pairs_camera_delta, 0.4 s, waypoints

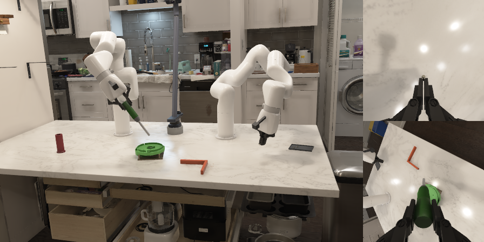R -269 -82 1697, 61 79 2, -77 60 -21, 30. L 399 93 1732, -19 93 30, -63 -35 69, 2. Camera 603, -5 -97 -24

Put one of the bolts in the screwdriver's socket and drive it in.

R: position x=+0 y=-1 z=+0 rotation rx=-0.1 ry=+0.0 rz=-0.2 grip=-10 | L: position x=-150 y=+10 z=-28 rotation rx=-2.2 ry=+13.7 rz=+12.4 grip=-1
